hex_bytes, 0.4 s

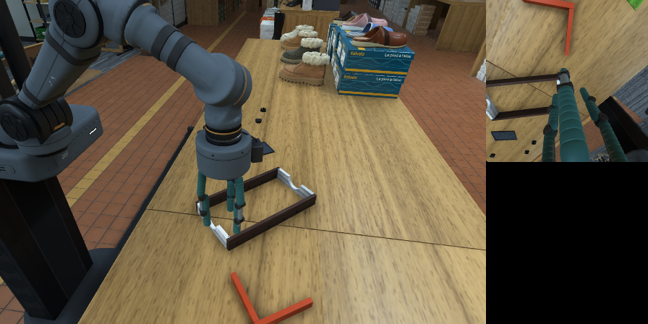R -30 463 461, -1 100 0, -29 0 -96, 60. Base. Camera 610, 1 57 82, 100 -2 0

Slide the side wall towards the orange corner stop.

9414A3A2E7EC7F3948B1F800800800
